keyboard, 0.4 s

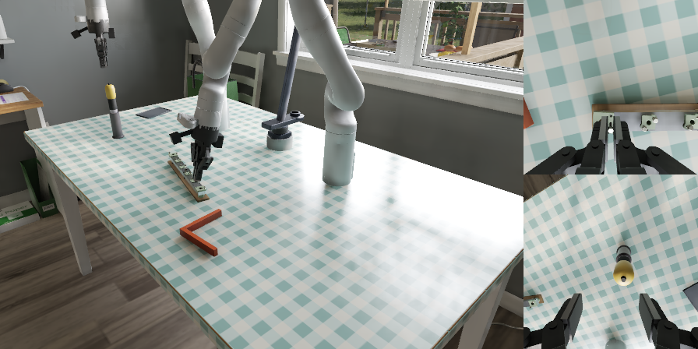R -597 273 1524, 0 99 -11, -28 10 95, 59. L -188 497 1026, -22 97 -11, -46 -1 89, 5. Camera 1339, 0 44 90, 100 1 0

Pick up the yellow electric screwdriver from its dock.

R> a1 f18 w12 i5 q17 j1 L> x5
